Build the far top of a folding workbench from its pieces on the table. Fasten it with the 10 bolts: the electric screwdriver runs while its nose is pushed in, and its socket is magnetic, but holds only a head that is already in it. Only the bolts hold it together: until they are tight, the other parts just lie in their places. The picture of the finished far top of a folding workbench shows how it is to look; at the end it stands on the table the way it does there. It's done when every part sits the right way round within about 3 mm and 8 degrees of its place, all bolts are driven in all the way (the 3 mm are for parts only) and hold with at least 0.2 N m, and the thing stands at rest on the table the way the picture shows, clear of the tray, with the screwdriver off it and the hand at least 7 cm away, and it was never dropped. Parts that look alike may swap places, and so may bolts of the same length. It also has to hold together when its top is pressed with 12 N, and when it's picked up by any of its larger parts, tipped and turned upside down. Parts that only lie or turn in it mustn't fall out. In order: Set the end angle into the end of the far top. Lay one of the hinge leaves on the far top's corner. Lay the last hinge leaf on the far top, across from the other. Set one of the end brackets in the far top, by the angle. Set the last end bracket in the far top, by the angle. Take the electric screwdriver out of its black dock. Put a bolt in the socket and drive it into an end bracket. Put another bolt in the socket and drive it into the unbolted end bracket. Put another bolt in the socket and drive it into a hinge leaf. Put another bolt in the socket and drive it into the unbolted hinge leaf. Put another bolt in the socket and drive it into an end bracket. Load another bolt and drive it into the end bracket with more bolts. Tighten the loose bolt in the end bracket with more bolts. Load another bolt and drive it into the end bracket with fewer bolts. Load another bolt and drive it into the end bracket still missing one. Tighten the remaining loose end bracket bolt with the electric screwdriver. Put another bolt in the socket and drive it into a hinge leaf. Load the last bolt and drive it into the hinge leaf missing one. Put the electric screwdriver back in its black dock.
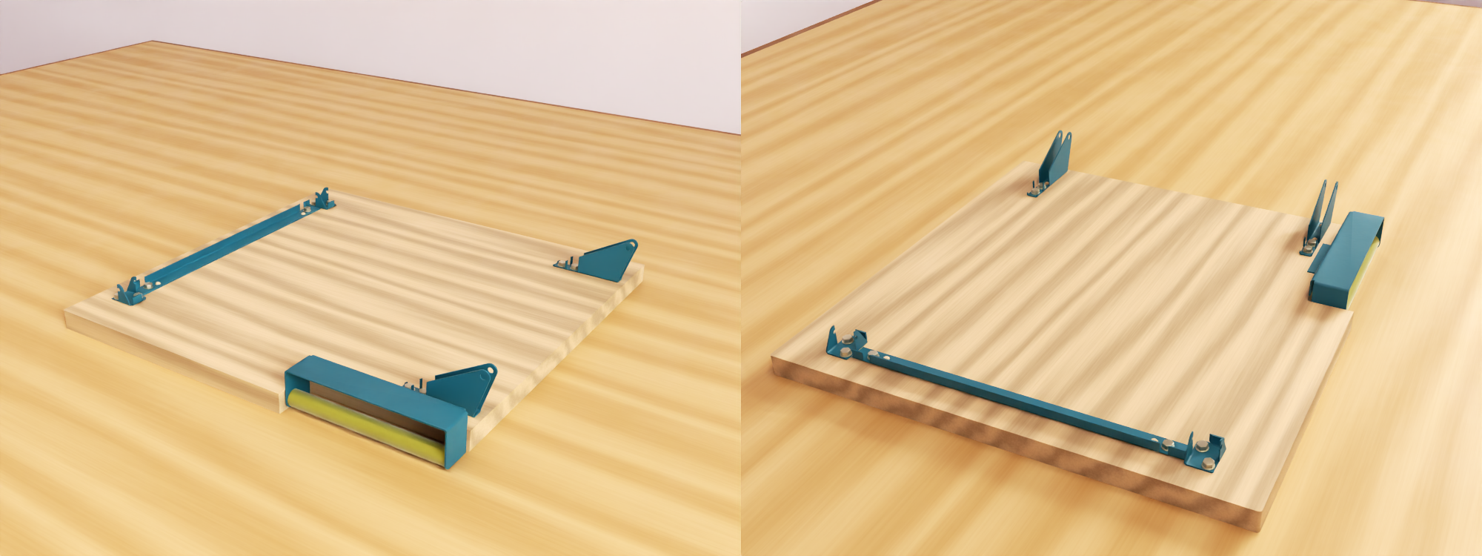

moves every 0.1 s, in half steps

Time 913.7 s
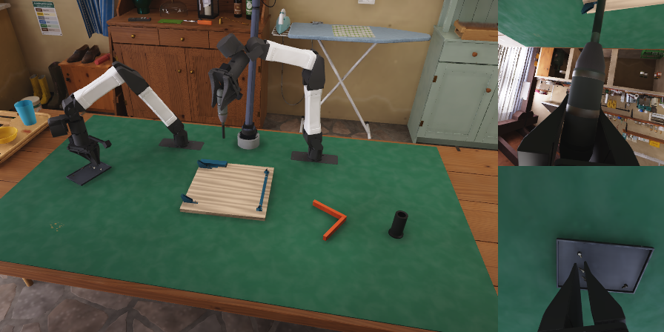C535 R342719567495600499472498404011 L473647544452550428584501446035

R505516495500488498500
R503524497500482498500
R504530499502480498500
R504530499502484498500
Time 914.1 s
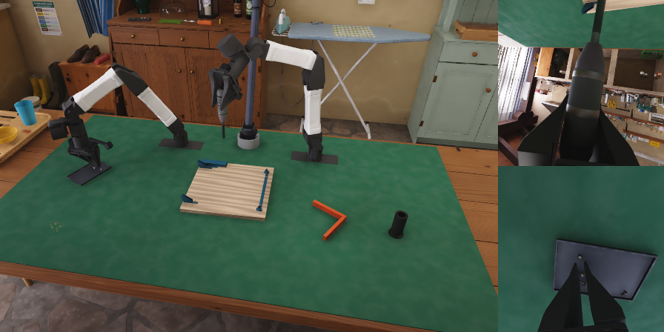C535 R343723566496600499481498402011 L473647544452550428584501446035

R505526497
R503520497500494500500
R503514497
R502512500
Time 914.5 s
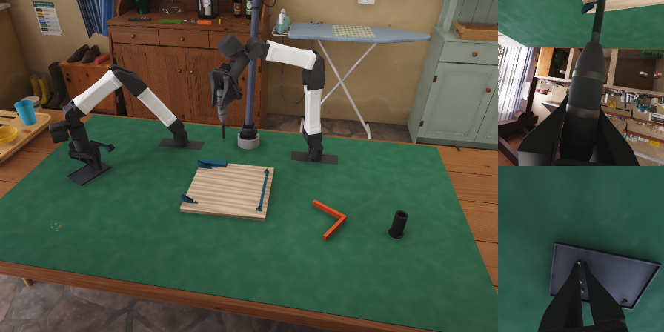C535 R343725566496600498484498401011 L473647544452550428584501445035

R502510500500498498489
hold
hold
hold
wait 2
